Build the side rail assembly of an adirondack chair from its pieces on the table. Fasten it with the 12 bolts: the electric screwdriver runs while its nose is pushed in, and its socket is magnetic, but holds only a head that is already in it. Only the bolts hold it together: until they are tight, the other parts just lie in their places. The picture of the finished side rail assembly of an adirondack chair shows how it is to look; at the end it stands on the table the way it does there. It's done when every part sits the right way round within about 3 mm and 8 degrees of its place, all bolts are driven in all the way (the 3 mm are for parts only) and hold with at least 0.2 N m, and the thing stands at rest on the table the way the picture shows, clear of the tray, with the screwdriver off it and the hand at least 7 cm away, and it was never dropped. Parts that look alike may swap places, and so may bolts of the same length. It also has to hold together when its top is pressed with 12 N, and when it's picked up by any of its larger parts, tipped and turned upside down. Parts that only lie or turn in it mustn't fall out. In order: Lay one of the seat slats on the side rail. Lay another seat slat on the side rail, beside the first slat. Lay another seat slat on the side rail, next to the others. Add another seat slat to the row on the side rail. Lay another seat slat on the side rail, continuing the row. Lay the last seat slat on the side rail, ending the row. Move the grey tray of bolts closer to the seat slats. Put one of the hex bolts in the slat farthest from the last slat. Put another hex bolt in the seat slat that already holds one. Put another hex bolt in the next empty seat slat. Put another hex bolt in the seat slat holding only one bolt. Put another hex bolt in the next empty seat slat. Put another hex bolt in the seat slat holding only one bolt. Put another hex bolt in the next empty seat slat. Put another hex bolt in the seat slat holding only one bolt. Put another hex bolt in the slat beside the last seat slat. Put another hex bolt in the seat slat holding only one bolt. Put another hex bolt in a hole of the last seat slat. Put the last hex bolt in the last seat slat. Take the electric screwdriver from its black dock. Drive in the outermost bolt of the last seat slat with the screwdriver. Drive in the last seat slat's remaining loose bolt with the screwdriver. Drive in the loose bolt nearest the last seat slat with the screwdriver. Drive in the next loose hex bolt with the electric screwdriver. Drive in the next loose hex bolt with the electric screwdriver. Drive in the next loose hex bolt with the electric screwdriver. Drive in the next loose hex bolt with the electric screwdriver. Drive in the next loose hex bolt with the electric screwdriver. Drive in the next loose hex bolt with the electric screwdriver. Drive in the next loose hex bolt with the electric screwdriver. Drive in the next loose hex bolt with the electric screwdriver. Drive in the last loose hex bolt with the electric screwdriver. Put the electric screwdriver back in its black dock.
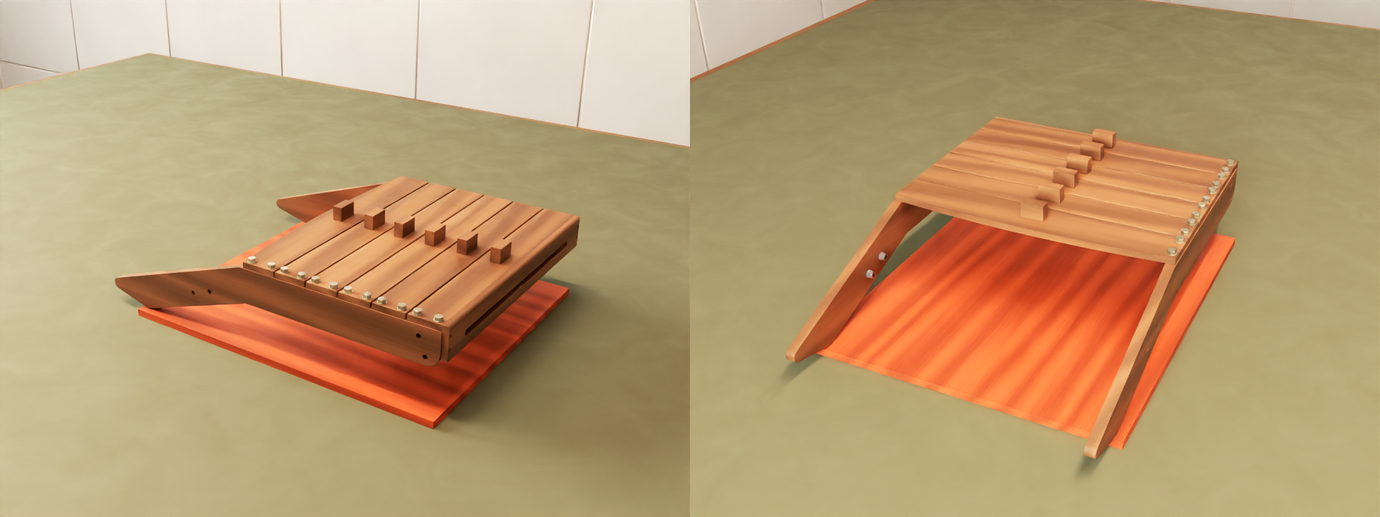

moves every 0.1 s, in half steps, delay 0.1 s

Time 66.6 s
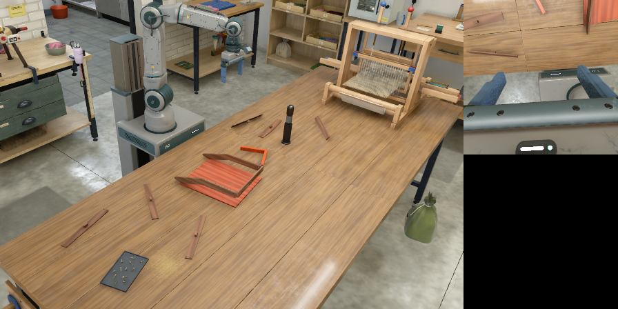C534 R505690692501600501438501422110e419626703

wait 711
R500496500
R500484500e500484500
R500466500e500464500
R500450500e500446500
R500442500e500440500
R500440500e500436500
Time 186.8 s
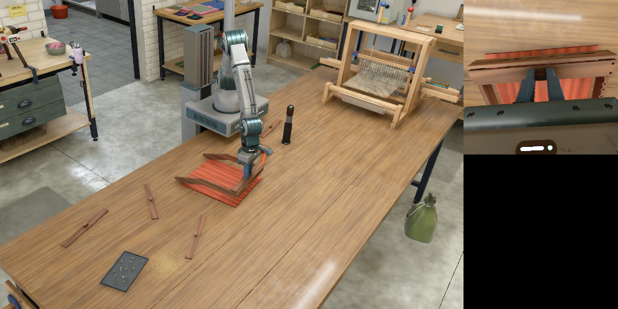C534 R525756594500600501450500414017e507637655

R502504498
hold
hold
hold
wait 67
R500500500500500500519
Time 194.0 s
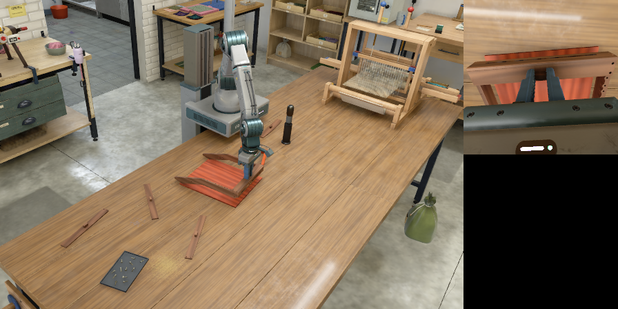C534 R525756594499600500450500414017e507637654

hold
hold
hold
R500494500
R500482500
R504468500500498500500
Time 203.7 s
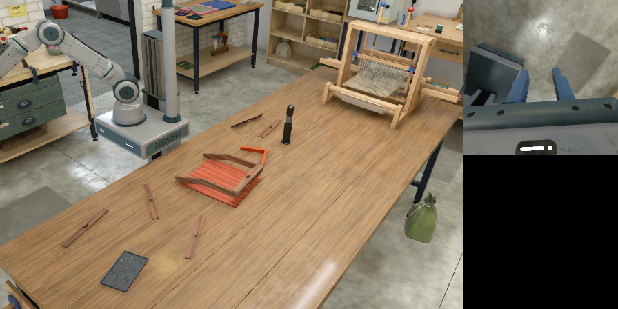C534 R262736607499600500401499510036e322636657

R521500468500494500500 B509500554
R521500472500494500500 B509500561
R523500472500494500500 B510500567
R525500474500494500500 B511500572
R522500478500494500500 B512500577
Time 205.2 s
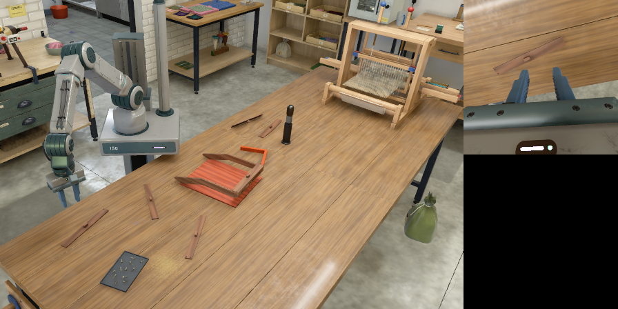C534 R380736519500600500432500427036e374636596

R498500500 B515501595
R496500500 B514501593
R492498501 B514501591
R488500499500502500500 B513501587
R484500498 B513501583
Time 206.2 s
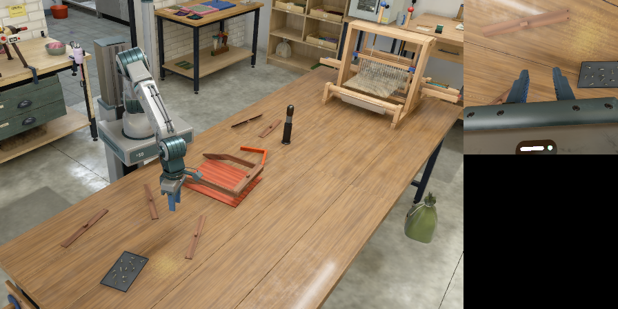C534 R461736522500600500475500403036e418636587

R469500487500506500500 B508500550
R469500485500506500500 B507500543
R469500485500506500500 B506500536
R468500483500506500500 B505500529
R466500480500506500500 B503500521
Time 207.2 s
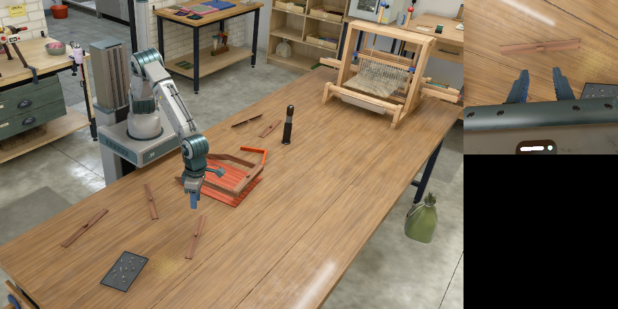C534 R475737525500600500482500402036e431636588

hold
R496500500
R500500500
hold
R502500500
hold
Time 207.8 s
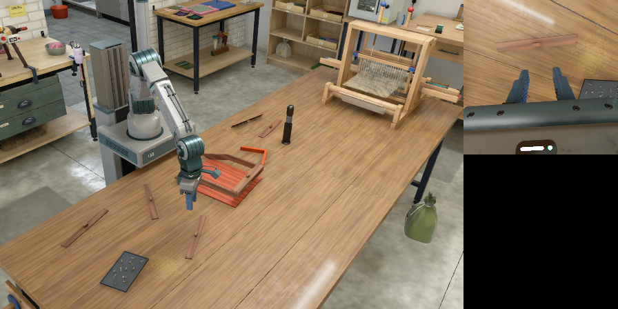C534 R472737523500600500481500402036e430636588

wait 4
R500504500
R502518502
R506538503
R510560503500498500500
R512574503
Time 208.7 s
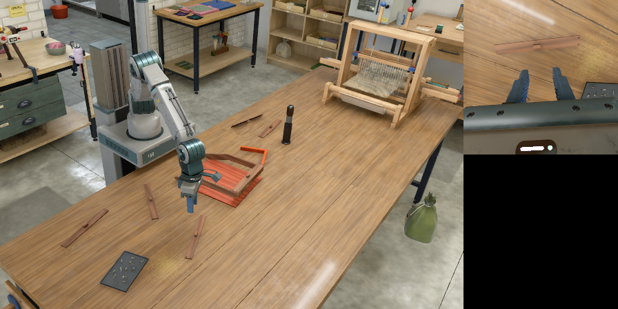C534 R474743524500600500481500402036e431639586

R512582505
R512580505500498498500
R510574505
R506564503
R504552500
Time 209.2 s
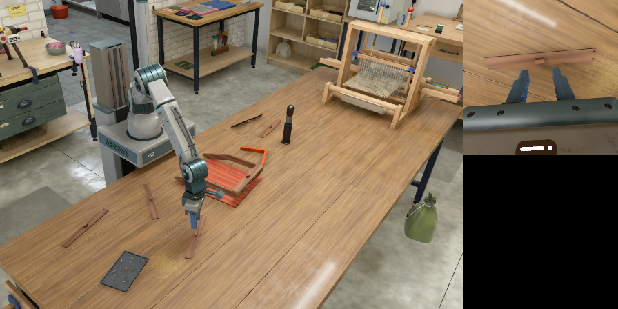C534 R476762525500600500482500402036e435648579

R502540500
R500522500
hold
R500500500
hold
hold
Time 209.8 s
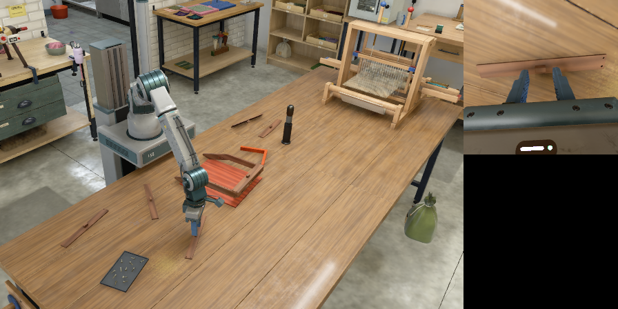C534 R476768525500600500482500402036e436651578

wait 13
R500504500
R500516500
R500528502
R500532502
R500524502
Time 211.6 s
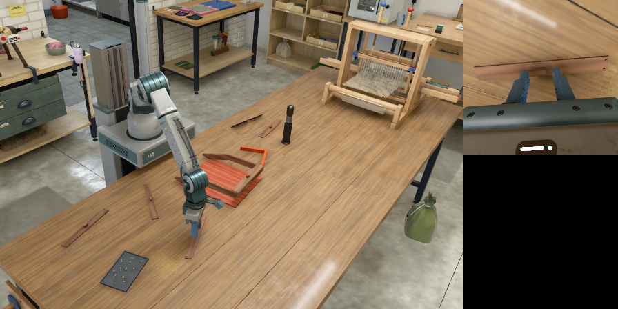C534 R476771525500600500482500402036e437653577

R500512500
hold
hold
R500500500498500500464
hold
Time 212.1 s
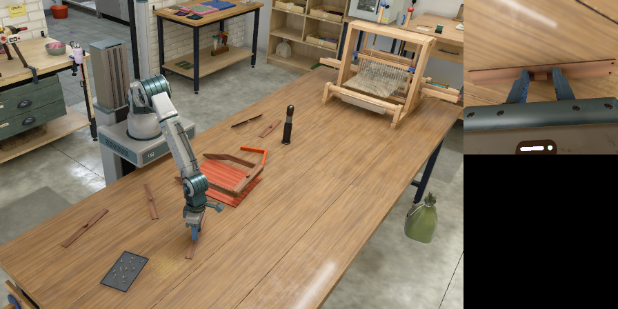C534 R476774525500600500482500402035e438655576

hold
hold
hold
R500494500
R500488500
R500482500
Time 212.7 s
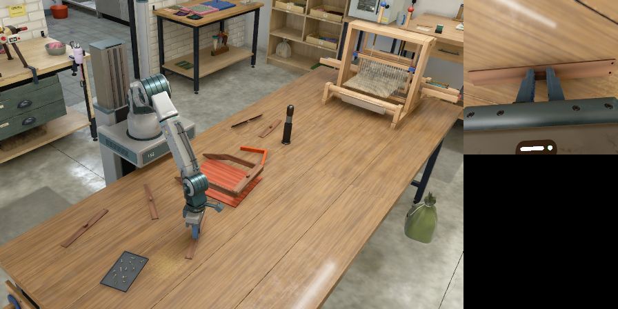C534 R476773525500600499482499402017e438654576

R500482502
R500488500
hold
R500500500
hold
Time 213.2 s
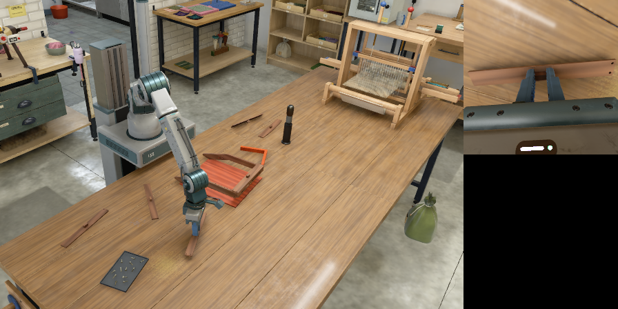C534 R476771525500600499482499402017e437652577

hold
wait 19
R500486502
R503468506500502500500
R510448519500504500500
R522436538502506502500
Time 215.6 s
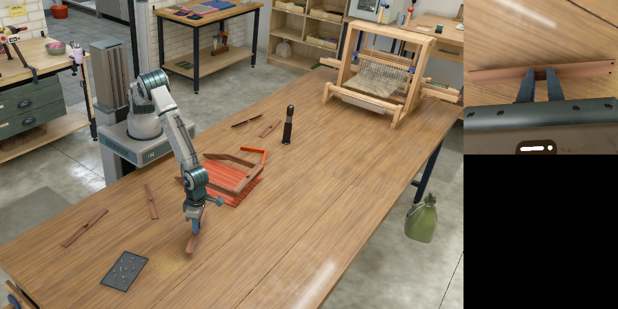C534 R477767526501600499481499402017e437651578

R533430554502508502500
R542430566500510500500
R545432573500510500500
R546436579500510500500
R548446583502510500500
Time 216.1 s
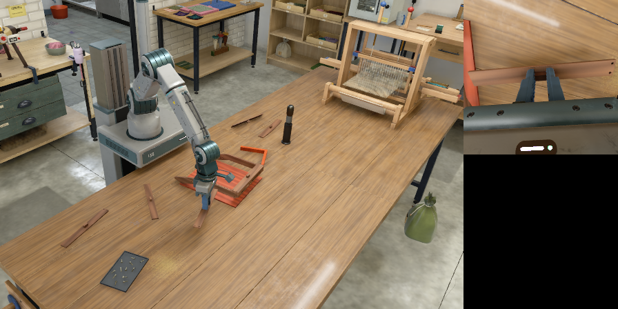C534 R486750541500600499474499403017e439637591

R551458590502512500500
R557472592502512500500
R561488595500514500500
R559500596500514500500
R557506596502514500500
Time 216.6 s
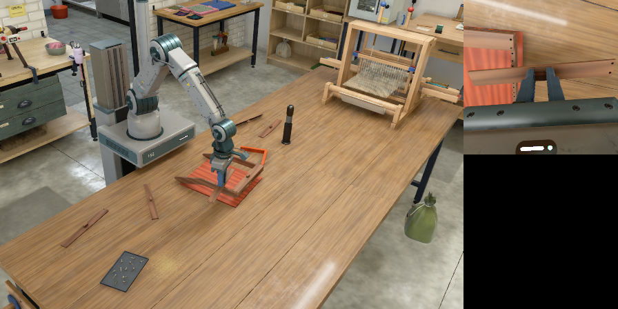C534 R500742564500600500464500407017e445628605

R557510596502512500500
R557514594500512500500
R553516590500512500500
R546518581502512500500
R538524566502510500500e531510515
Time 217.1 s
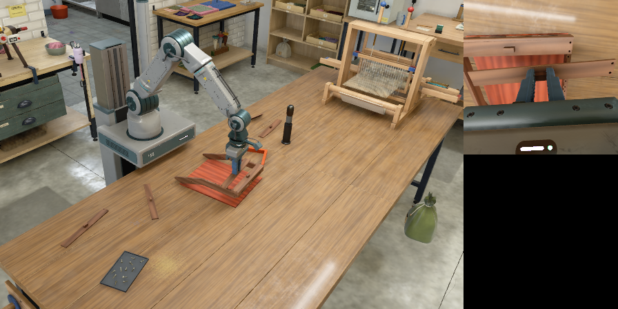C534 R513745588499600500454500411017e454627615

R531528551500508500500
R521532534
R510532517
R502524504
hold
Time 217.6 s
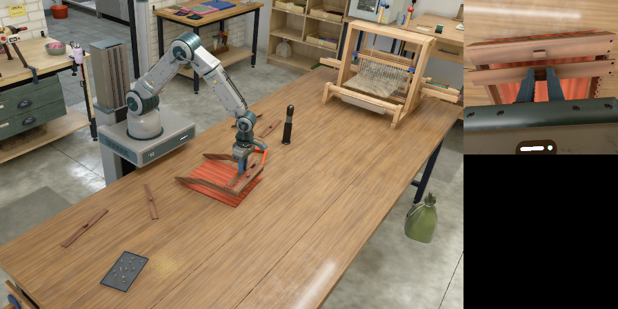C534 R519753597499600501450500414017e462631617

R500502500
hold
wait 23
R500500500500502500500
R500502498
R500506498
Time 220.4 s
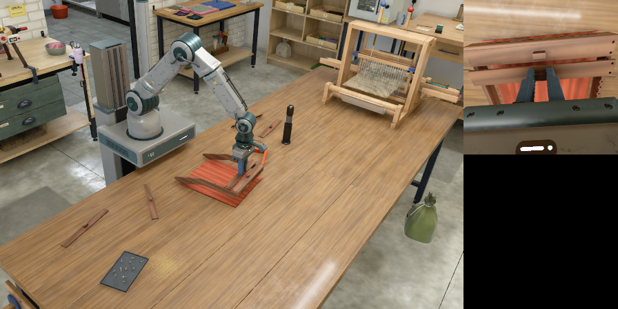C534 R519753597499600501449500414017e462631617

R500508498
R500510500
R500508500
R500506500
R500504500
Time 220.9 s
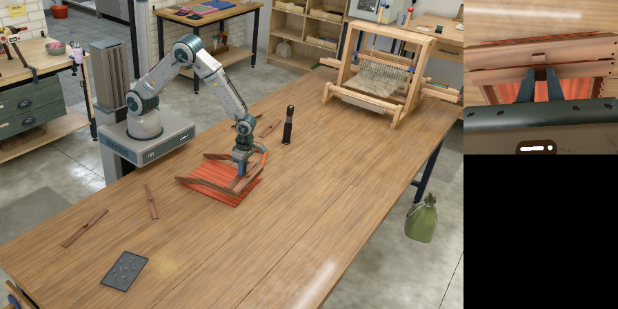C534 R519756597499600501449500414017e463633617

R502502500
R502502500
R500502500
hold
hold
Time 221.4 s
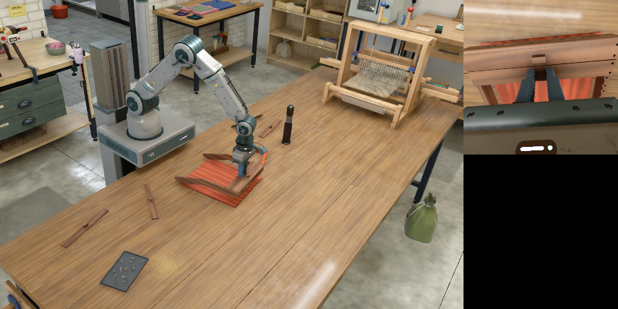C534 R519756597499600500449500414017e464633617

hold
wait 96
R500502500500500500519
hold
hold
hold
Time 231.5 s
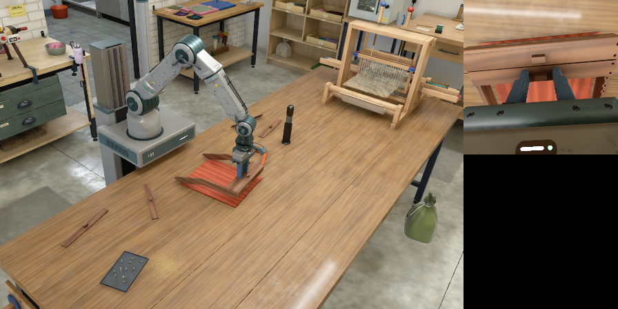C534 R519757597499600500449500414036e464633617

R500498500
R500490500
R500478500
R500466504502496498500
R501462510504490496489
R505468535508484497500
